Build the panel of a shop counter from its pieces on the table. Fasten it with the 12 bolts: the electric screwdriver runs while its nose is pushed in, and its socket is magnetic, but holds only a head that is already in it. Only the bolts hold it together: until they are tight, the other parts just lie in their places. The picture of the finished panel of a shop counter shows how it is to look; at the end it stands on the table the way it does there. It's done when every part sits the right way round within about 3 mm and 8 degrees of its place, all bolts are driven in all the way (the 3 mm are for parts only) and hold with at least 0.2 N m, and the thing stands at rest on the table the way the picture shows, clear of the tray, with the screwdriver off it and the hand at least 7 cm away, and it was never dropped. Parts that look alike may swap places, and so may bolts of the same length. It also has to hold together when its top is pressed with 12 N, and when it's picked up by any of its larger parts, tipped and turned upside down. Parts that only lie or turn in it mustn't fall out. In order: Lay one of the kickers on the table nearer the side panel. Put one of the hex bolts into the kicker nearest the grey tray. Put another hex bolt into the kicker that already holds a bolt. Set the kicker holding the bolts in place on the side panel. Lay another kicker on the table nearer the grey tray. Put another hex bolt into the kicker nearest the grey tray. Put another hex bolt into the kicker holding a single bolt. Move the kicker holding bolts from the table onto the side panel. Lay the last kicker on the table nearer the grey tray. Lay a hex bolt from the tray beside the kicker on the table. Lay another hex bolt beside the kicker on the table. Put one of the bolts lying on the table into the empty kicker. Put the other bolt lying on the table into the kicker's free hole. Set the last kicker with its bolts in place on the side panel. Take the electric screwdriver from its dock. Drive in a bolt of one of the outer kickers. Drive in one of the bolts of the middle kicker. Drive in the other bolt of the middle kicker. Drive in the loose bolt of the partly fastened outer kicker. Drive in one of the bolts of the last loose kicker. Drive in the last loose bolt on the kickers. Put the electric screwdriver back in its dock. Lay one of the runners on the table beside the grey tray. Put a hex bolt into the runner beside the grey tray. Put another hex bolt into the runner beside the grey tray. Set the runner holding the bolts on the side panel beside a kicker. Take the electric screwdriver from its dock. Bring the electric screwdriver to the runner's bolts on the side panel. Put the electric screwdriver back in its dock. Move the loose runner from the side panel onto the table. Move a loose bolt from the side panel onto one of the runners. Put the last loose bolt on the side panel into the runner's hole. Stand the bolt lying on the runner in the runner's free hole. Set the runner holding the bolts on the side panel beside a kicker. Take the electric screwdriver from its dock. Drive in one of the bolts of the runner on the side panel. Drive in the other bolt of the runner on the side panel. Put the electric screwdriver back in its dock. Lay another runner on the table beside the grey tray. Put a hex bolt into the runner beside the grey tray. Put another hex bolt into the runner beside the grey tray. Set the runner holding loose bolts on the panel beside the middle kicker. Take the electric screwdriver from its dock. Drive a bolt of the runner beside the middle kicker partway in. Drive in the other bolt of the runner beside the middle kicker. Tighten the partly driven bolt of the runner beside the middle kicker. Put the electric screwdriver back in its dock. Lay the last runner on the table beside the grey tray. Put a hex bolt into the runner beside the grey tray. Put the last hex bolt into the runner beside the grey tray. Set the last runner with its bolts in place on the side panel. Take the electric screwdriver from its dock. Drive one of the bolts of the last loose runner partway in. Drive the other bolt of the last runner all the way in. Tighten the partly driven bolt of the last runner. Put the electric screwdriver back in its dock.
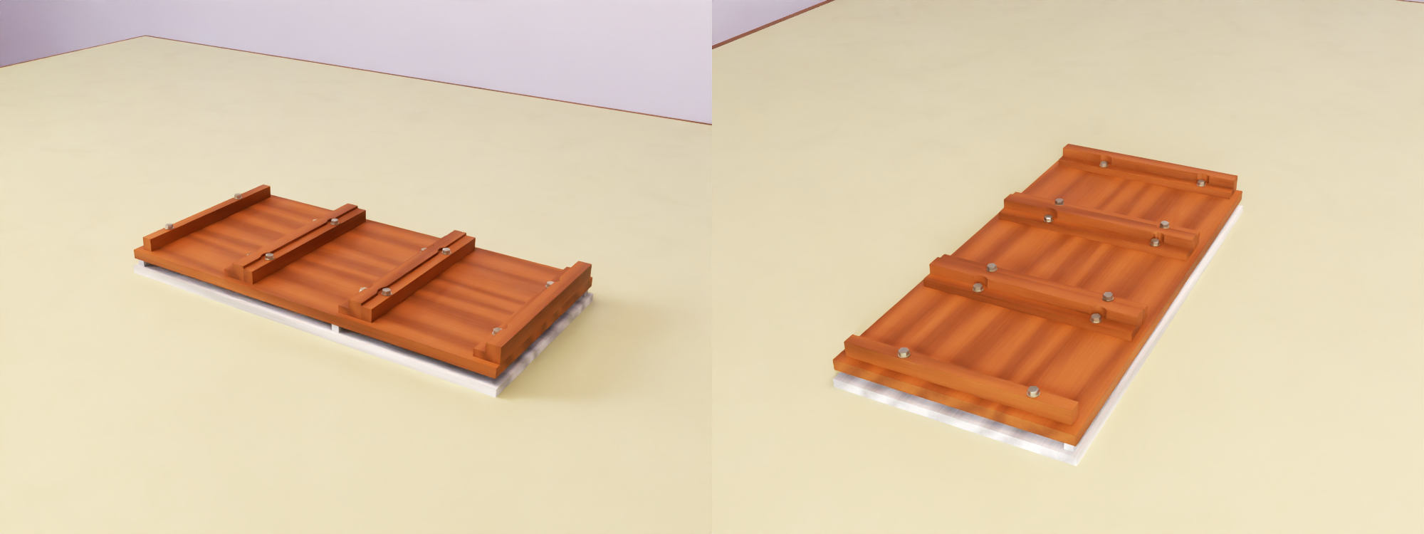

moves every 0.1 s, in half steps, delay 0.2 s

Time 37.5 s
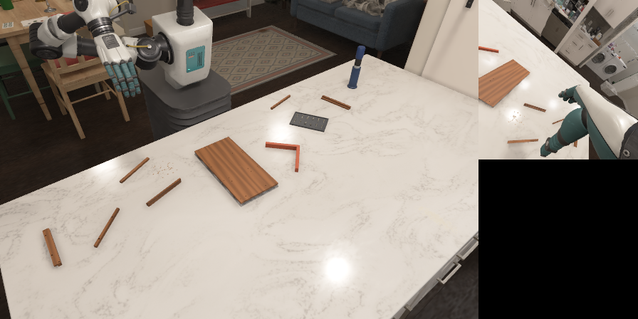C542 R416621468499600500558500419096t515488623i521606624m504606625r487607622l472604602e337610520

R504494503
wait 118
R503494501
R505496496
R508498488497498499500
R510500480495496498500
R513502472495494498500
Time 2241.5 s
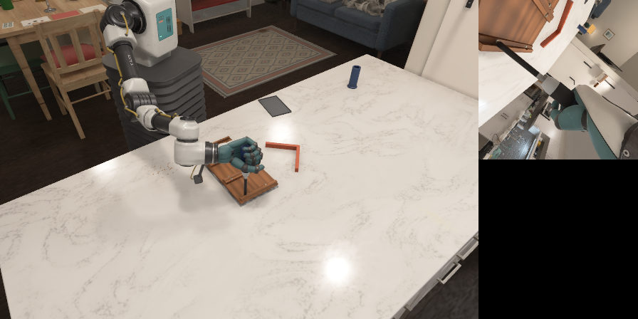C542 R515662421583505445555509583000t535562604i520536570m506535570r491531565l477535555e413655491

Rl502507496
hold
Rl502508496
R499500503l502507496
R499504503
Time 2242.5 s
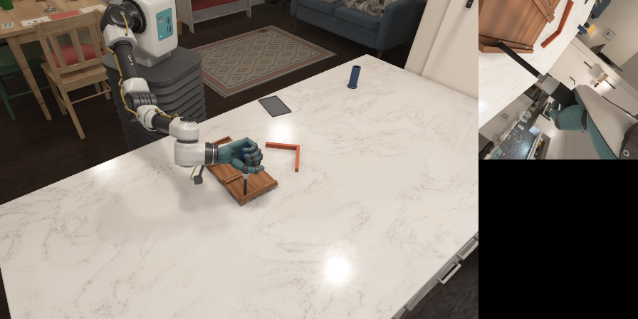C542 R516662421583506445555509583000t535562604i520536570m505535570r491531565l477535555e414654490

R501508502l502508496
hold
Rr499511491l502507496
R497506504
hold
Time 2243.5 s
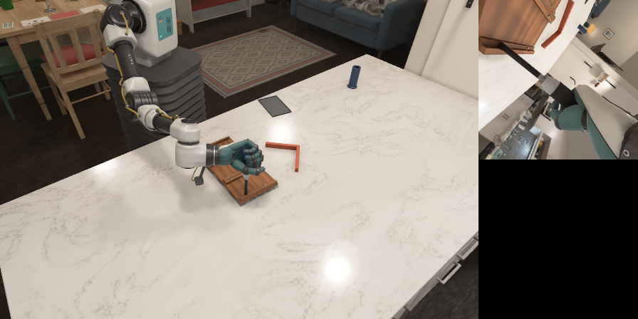C542 R516664421583506445555508583000t535562604i520536570m505535570r491531565l477535555e414654490

hold
R497506504l502508495
Ri501510486
Rl502507496
hold
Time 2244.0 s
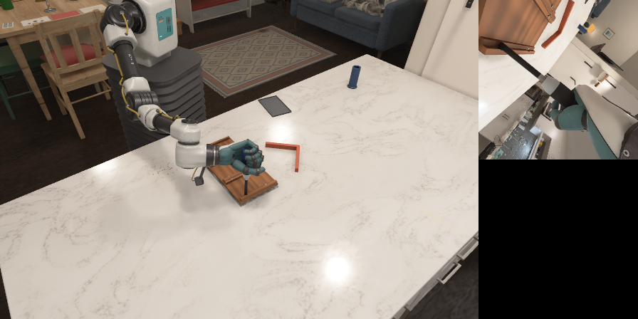C542 R516664421583506445555508583000t535562604i520536570m505535570r491531565l477535555e414654490

hold
Rr498511490
R497508504l502508495
hold
Rl502507496
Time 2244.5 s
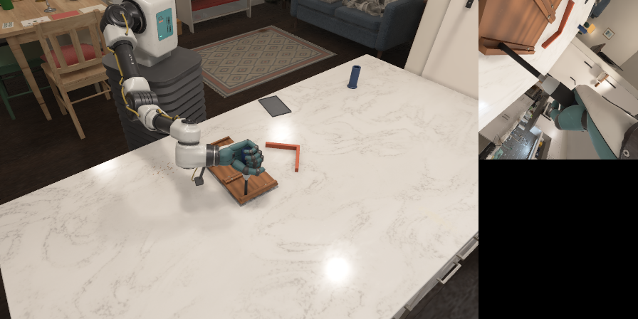C542 R516664421583506445555508583000t535562604i520536570m505535570r491531565l477535555e414654490

R499508503m500508487
Rl502508495
R499510503i501509485l502507495
hold
Rl502508495
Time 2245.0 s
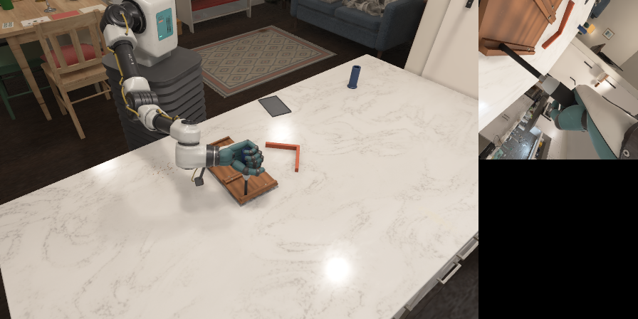C542 R516664421583507445555508583000t535562603i520536570m506535570r491531565l477535555e415654490

Rl502507496
hold
Rr499511491
Rl502508496
hold
Rl503507496
hold
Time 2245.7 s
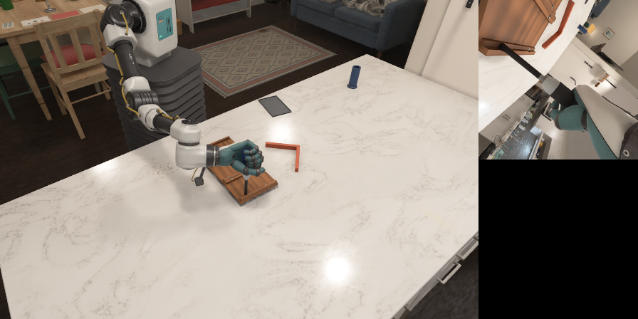C542 R516664421583507445555508583000t535562603i520536570m506535570r491531565l477535555e415653490

hold
hold
Rl502508495
R497506504l503507496
R498502505l502508496
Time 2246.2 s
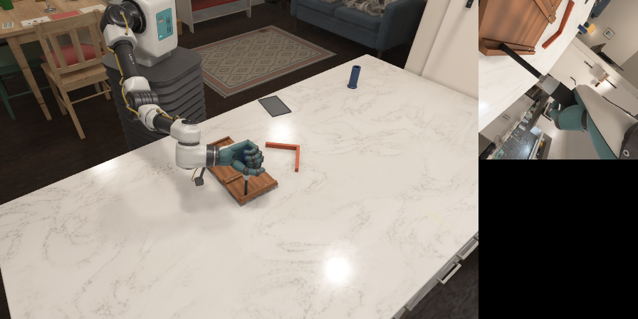C542 R516664421583507445555508583000t535562603i520536570m506535570r491531565l477535555e415653490

R497498504l503507496
R497498504
hold
hold
R497504504l503508496
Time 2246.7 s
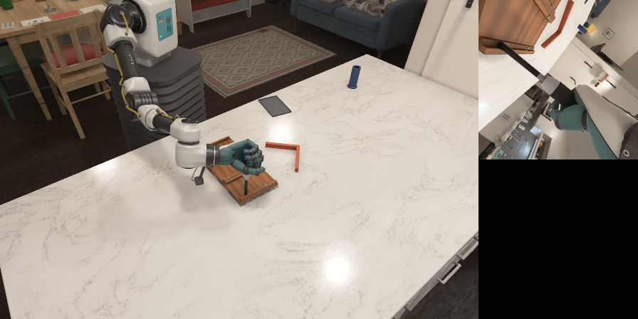C542 R516663421583506445555508583000t535562603i520536570m506535570r491531565l477535555e414654490

R497508504
R497512504
R499514503
hold
hold
hold
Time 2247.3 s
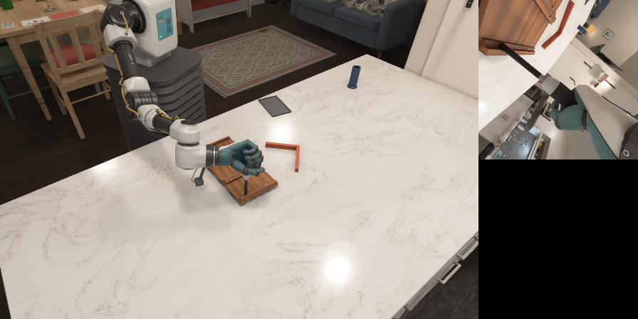C542 R516664421583506445554508583000t535562603i520536570m506535570r491531565l477535555e415653490

hold
Rr499511490
R497510504
hold
hold
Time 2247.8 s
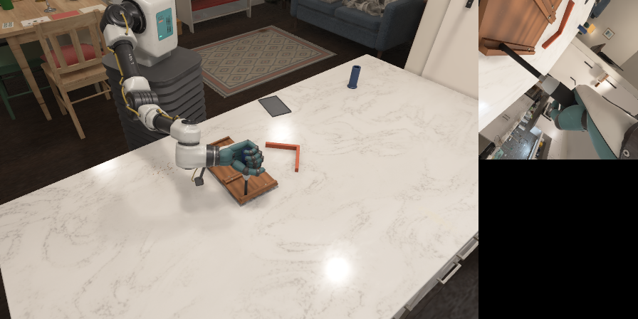C542 R516664421583507445555508583000t535562603i520536570m506535570r491531565l477535555e415653490

hold
hold
Rm499508487
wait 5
R497508504
R498504505
R501500511493500499500
R505496520484500503500
R511498533477500508500
R518502543470498512500
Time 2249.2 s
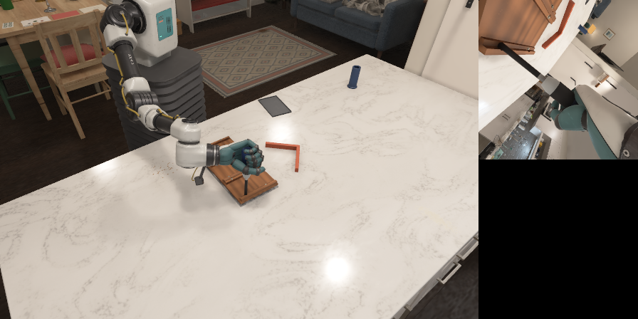C542 R517663422583506445555512583000t535562603i520536570m505535570r491531565l477535555e414655491

R520506548467498515500
R522508547466500516500
R520510544467500513500r498511490
R519512542468500513500i501509484
R514506531476500511500
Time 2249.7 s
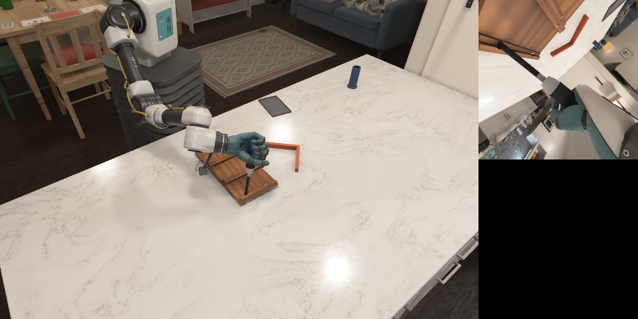C542 R521664432583502444551538577000t535562603i520536570m505535570r491531565l477535555e417663499

R508500518485500507500
R502494508492500502500
R500488504
R499488503
hold
